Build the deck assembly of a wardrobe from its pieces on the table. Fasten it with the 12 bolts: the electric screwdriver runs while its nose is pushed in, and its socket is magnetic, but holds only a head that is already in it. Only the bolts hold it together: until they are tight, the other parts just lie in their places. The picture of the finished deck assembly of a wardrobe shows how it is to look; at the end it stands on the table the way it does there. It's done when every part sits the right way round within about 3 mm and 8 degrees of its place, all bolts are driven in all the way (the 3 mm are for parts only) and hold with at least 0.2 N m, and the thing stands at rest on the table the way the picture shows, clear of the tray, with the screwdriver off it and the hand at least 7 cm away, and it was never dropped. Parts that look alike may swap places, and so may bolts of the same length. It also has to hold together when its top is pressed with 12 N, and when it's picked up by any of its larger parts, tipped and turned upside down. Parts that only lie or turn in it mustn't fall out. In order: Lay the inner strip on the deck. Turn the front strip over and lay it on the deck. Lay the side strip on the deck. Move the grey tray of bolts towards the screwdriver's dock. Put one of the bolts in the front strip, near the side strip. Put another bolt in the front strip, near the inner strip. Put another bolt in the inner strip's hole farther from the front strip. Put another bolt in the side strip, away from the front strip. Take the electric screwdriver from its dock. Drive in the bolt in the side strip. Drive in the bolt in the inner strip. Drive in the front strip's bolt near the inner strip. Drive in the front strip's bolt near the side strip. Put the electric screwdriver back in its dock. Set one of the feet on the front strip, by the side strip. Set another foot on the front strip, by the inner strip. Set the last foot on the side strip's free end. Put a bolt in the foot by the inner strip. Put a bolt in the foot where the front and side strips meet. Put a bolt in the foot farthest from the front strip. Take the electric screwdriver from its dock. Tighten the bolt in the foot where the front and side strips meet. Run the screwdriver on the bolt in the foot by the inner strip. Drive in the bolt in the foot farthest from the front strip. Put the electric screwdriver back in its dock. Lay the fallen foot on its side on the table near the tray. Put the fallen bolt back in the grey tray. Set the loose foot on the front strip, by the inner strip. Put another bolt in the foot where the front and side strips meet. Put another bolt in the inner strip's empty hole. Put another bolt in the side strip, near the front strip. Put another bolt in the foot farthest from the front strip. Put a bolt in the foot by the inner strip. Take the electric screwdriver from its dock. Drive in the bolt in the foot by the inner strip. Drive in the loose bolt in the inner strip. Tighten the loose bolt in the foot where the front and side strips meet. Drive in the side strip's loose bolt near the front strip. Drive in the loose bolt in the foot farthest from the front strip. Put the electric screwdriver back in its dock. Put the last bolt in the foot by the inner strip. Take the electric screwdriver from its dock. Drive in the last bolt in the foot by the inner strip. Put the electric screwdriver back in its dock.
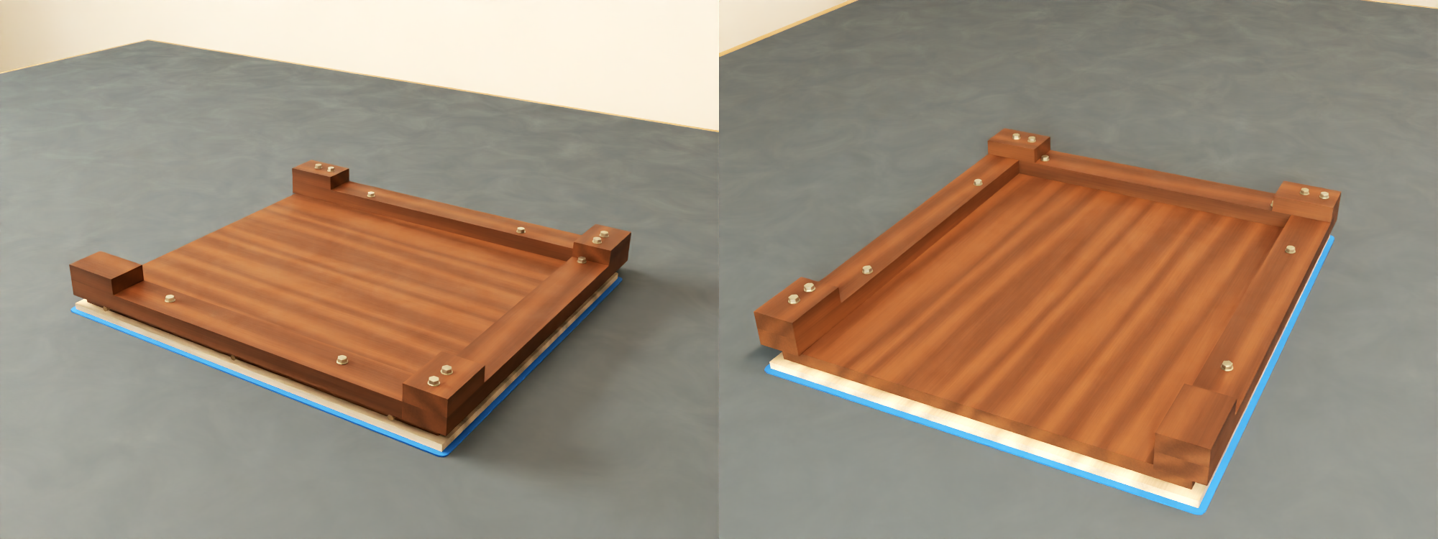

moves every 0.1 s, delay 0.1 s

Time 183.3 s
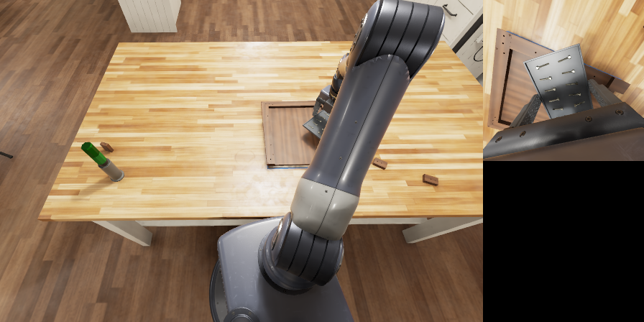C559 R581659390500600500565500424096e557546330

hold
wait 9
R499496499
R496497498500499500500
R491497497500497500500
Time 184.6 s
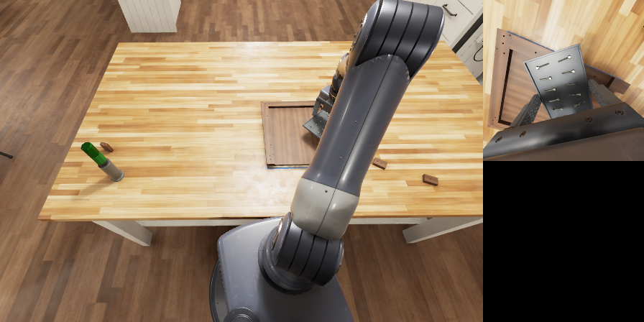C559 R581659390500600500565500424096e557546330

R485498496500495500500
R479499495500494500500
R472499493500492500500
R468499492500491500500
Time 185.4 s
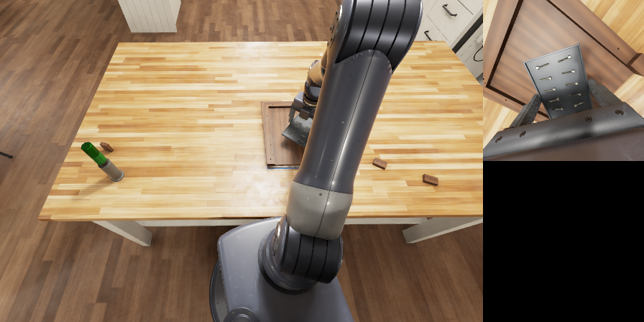C559 R555662385500600500582500443096e544541328

R464498493500490500500
R465498492500490500500
R466497492500490500500
R467497492500489500500
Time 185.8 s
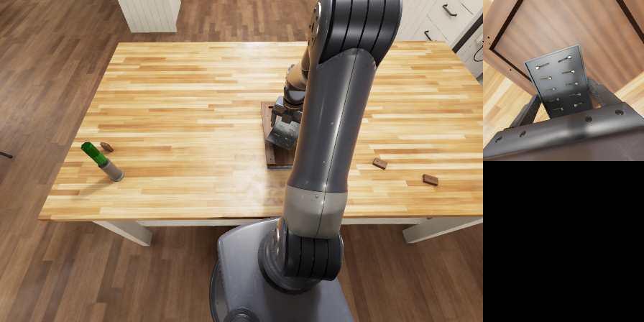C559 R542662382500600500589500455096e539539327

R466497491500489501500
R465496492500490501500
R465495492500490500500
R465495493500489500500
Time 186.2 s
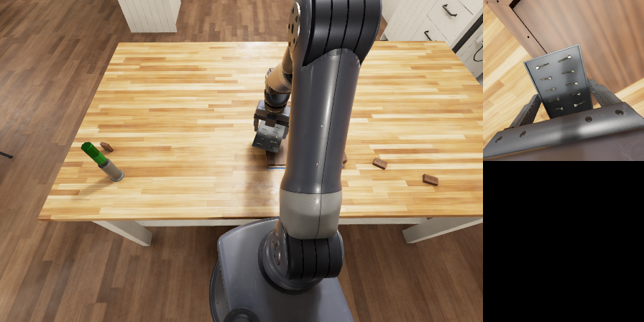C559 R527662379500600500595500470096e531538326

R465497492500489500500
R465498491500490500500
R465497490500490501500
R466497490500490501500
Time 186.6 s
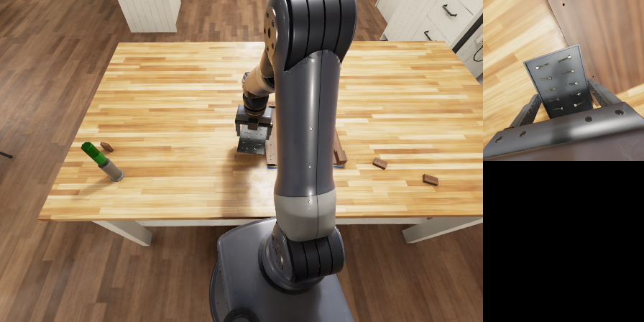C559 R511662376500600500599500486096e523537324

R467500492500490500500
R468504493500490500500
R469507494500490500500
R471508494500491501500
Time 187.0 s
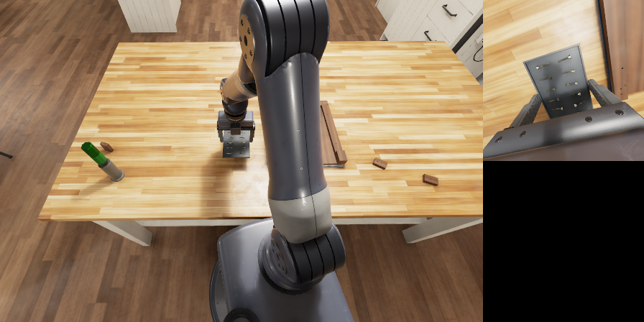C559 R496664372500600500600500502096e515538323

R470511493500491501500
R471513493500491500500
R475513494500492500500
R480510496500494500500
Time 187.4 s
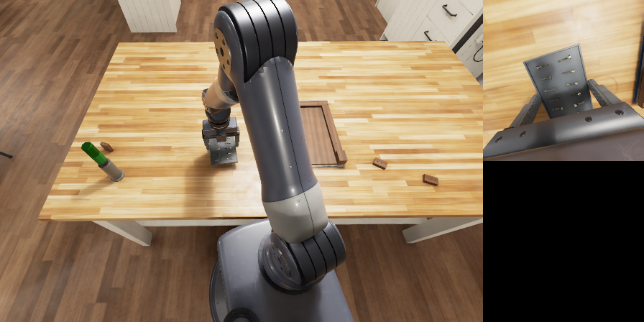C559 R483671370500600500599500516096e507543325

R487507497500496501500
R492506497
R497503499500499500500
R500501499
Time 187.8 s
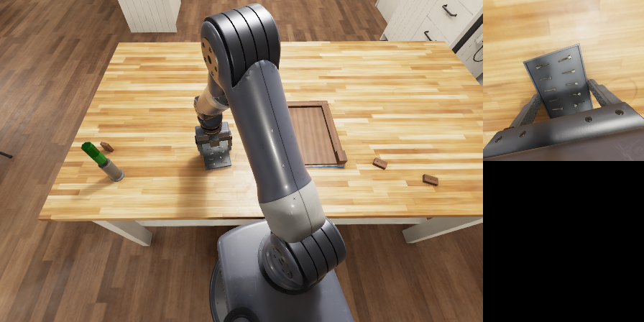C559 R478676369500600500598500521096e502546327

R501500499
R502499499
hold
hold
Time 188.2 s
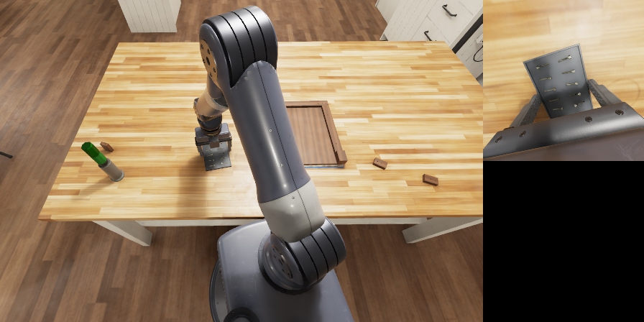C559 R478677369500600500598500521096e501548328

hold
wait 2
R500500499500500500514
hold
R501499499
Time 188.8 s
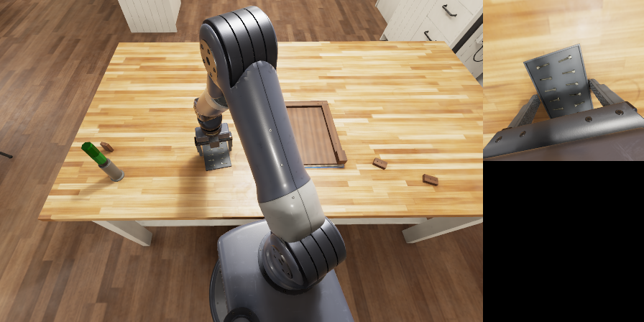C559 R478677369500600500598500521105e501548328

hold
hold
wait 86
R501499500
R501496500
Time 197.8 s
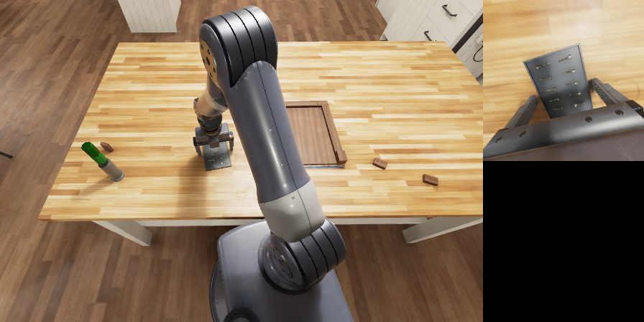C559 R478677369500600499598500521110e501548328

R501491500
R501486499
R502483498500499500488
R501482498500496499500
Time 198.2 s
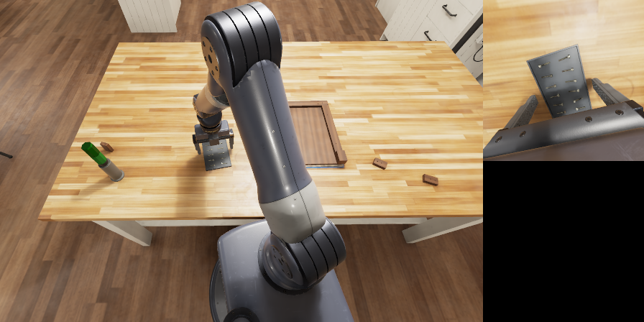C559 R478672369500600500598500521109e502546327

R501484497498491496478
R500489495496484493500
R499495493495477490479
R498500492493472487500
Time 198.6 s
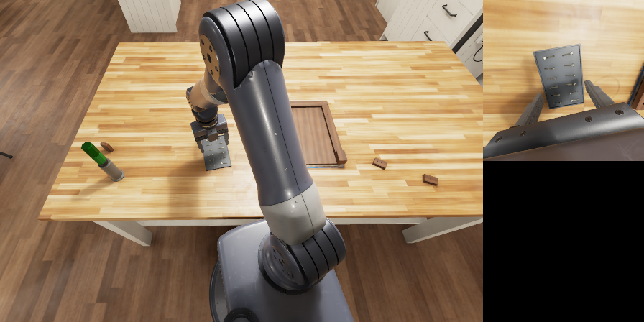C559 R478667367508600496592494539078e502543323

R498502492492469484480
R498503492492469484500
R499502492492469484480
R499502492492469484500
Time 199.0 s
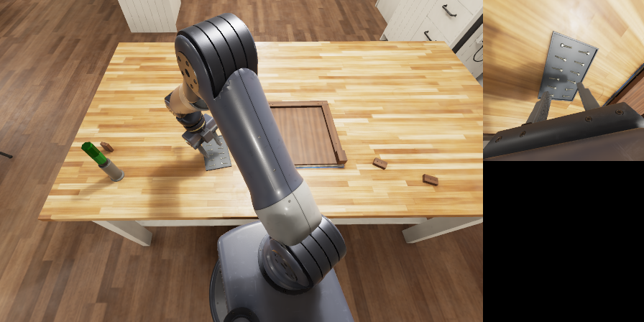C559 R477668364533594494562483577049e494548324

R499502492491470483480
R499501493491472482500
R498501494492472481482
R498500494492473481500
